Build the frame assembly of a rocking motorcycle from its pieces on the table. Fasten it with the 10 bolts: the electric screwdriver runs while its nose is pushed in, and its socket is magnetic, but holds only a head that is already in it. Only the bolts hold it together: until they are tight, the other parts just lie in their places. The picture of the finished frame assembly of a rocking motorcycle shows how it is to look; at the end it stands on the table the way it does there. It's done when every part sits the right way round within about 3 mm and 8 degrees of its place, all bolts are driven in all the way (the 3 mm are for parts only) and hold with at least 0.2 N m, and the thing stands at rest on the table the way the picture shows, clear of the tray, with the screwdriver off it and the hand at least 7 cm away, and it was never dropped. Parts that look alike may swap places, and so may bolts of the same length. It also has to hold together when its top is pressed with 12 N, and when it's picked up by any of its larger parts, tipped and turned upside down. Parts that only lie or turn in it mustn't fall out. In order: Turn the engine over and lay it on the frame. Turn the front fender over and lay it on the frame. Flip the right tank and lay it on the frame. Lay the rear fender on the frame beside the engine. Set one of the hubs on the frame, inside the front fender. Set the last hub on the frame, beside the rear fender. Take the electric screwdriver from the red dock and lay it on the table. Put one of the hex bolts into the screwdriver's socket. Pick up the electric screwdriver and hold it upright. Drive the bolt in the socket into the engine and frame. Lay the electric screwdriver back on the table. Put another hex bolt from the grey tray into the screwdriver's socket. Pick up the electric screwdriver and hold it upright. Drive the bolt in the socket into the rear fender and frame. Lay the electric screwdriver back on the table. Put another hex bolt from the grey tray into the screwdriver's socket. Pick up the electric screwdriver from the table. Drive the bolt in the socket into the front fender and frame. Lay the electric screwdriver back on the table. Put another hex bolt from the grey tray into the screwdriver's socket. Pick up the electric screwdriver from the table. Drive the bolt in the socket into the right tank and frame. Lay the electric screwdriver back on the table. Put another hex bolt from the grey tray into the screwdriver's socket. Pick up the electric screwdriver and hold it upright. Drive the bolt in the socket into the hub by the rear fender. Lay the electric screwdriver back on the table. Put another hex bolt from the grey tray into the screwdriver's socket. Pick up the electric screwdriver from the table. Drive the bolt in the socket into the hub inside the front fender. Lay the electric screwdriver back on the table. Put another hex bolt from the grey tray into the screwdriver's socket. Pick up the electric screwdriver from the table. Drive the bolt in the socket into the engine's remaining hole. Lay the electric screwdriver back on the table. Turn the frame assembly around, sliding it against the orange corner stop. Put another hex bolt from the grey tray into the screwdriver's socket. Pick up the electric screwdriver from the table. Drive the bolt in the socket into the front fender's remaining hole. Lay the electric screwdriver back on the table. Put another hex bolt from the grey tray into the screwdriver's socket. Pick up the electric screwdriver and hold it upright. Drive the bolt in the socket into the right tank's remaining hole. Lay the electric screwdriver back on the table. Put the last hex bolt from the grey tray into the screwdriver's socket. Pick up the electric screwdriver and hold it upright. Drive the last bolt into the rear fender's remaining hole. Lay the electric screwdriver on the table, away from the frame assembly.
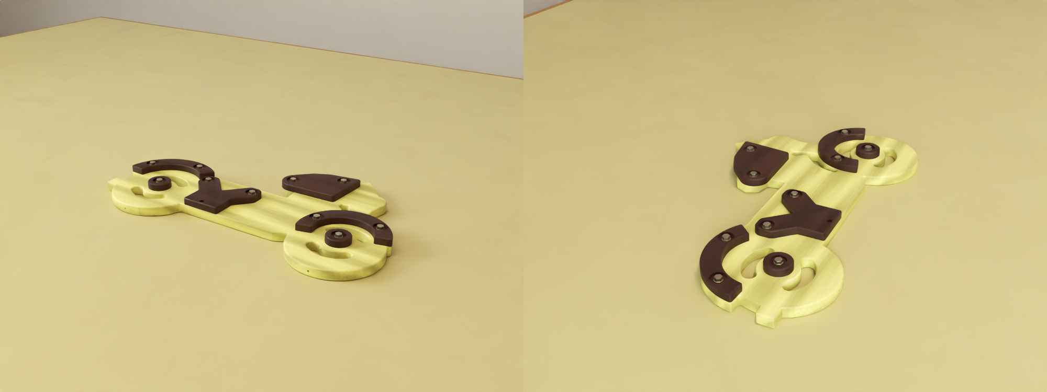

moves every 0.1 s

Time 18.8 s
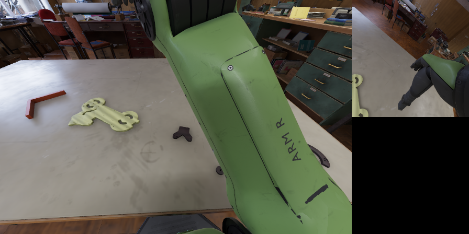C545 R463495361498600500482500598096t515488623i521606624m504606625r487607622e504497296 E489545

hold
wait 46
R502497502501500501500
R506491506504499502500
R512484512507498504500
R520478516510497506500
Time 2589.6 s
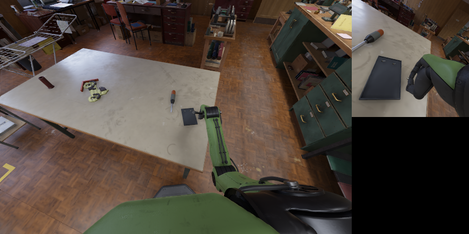C554 R543657370485599508527496596000t518540606i519553607m507545564r490543557e552628271 E495554

hold
hold
B500500502
R496500501500499500500 B500500512
R487500504500497501500 B500500527
R475499507500494501500 B500500543
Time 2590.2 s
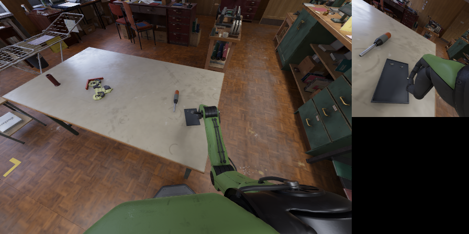C554 R539657371484598508525496597000t518540606i519553607m507545564r490543557e551628271 E495554

R468499508500492501500 B500500556
R468500507500492501500 B500500566
R472500505500494501500 B500500572
R480500504500496501500 B500500574
R488500502500497501500 B500500572
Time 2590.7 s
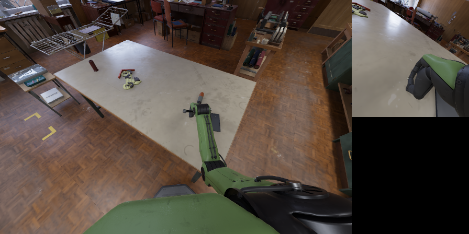C554 R526657373481598505513497599000t518541606i519553607m507545564r490543557e543626274 E495554

R497500500500499500500 B500500565
R506499498500502500500 B500500556
R516499497500504500500 B500500543
R523500495500506499500 B500500528
R530501493500507499500 B500500512
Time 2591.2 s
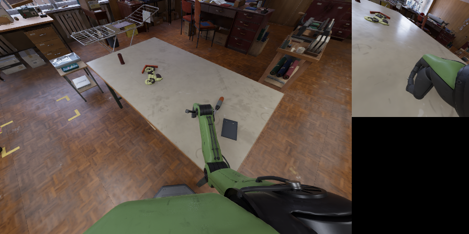C554 R533657372483598506519497598000t518541606i519553607m507545564r490543557e545627274 E495554

R532500492500508499500
R528500493500507499500
R518500495500504499500
R509500498500502499500
hold
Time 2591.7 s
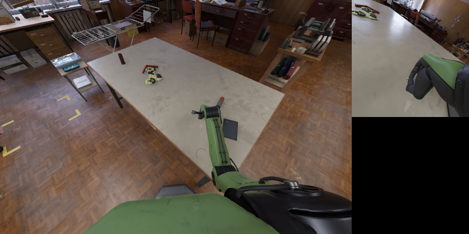C554 R543657370485599508527496596000t518541606i519553607m507545564r490543557e552628271 E495554

hold
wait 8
R500500500499502501500
R501500500499505504500
R502500499498509506500
R503500499497512508500
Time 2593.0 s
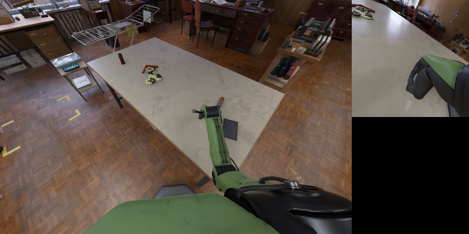C554 R543657370482598508532498595000t518541606i519553607m507545564r490543557e553627271 E495554

R504500500496514509500
R504500500496515509500
R504499499496515509500
R505499499496515508500
R506499499496516508500
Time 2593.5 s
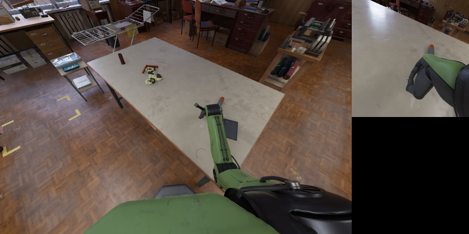C554 R544657369467594508557513581000t518541606i519553607m507545564r490543557e554626274 E495554

R506499500496516508500
R506499500497516508500
R506499500497516507500
R506499499497516507500
R506499500497517507500
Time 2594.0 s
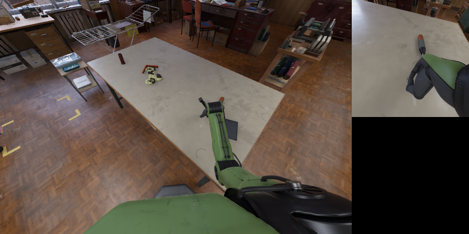C554 R547656369458590514575526560000t518541606i519553607m507545564r490543557e555625276 E495554

R507499499496517506500
R507498499496517506500
R508498499497517505500
R508498499497517505500
R508498498497517505500
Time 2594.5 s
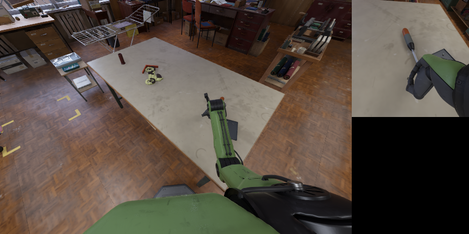C554 R551655369453586522586538533000t518541606i519553607m507545564r490543557e557624278 E495554

R508498498497517505500
R508500498497517504500
R508501499497517504500
R508503498496517504500
R509504498496518503500
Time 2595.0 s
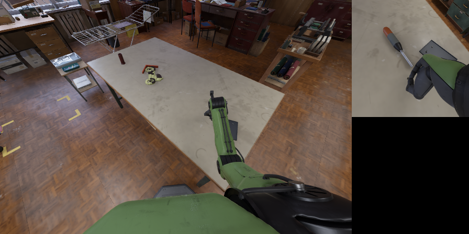C554 R555655369454583531589546506000t518541606i519553607m507545564r490543557e558622281 E495554

R509505497496518503500
R509505497497518503500
R509506497497517502500
R510507497497517502500
R509510497497517502500
